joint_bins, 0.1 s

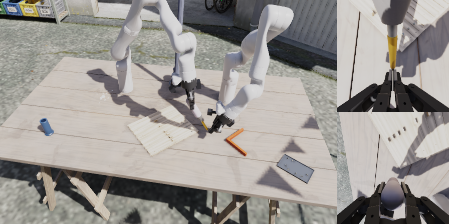R joints 68 32 26 82 -19 59 65, 399 126 226, 9 18 -98, -97 -22 -13, 35. L joints -21 37 -15 126 -39 29 135, 398 248 57, 0 -46 -89, -100 0 0, 2. Camera 1323 159 1017, -72 -12 -68, -16 99 0

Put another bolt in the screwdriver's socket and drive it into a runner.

128 128 128 128 128 128 128 76 128 127 128 128 128 129 127 0
